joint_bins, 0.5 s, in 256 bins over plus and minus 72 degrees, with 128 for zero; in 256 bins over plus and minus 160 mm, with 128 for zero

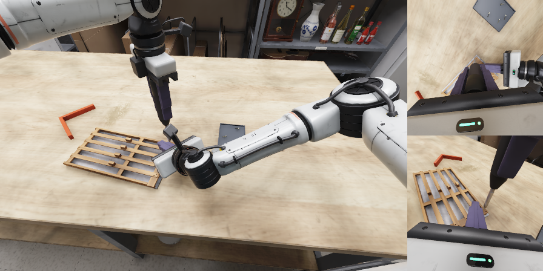R joints 81 18 -113 108 8 -60 -82, 532 59 40, 75 40 -53, 47 -88 0, 0. L joints 104 7 -102 60 107 -89 -10, 554 34 163, 0 0 -100, -88 -47 0, 36. Torso joints 286. Base. Camera 148 -13 493, 66 -11 -74, -16 -99 0

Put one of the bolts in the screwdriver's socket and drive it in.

128 128 128 128 128 128 128 8 128 128 128 129 128 128 129 53 128 128 128 128
